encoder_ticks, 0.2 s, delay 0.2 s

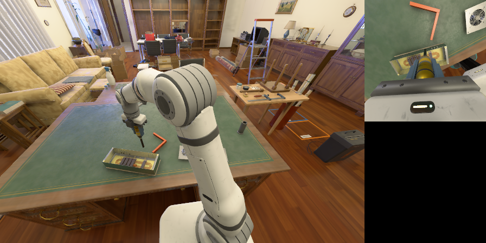R joints -37 23 96 0 61 -117, 488 319 226, 0 1 -100, -45 -89 -1, 32. Torso joints 430. Base. Camera 7 140 709, 74 -9 -66, -12 -99 0
1631,2308,3139,2049,2742,722,32,430,0,0,2048

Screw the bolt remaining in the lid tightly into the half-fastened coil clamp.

1742,2253,3239,2045,2700,718,0,430,0,0,2048
